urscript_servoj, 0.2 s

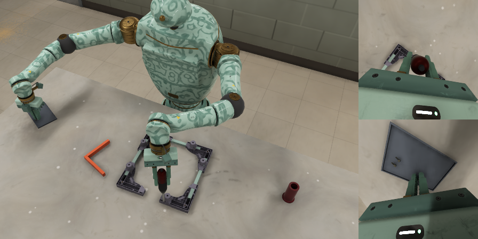R joints 93 59 -83 59 -124 100 134, 588 -520 16, 0 1 -100, -27 96 1, 6. L joints 110 29 -84 71 101 -109 105, 717 242 176, 38 22 -90, 50 -87 0, 32. Torso joints 183. Base. Camera 1201 548 1134, -60 -30 -74, -44 90 0
servoj([1.6246, 1.0235, -1.4476, 1.0319, -2.1680, 1.7450, 2.3400]) # right
rq_move(240) # right
servoj([1.9173, 0.5027, -1.4699, 1.2345, 1.7611, -1.9012, 1.8406]) # left
rq_move(182) # left
set_torso([0.183])
set_base([0.000, 0.000, 0.0000])

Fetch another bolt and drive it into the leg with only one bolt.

servoj([1.6324, 1.0379, -1.4486, 1.0580, -2.1721, 1.7556, 2.3471]) # right
rq_move(241) # right
servoj([1.9217, 0.4993, -1.4684, 1.2265, 1.7697, -1.9073, 1.8367]) # left
rq_move(205) # left
set_base([0.000, 0.000, 0.0001])
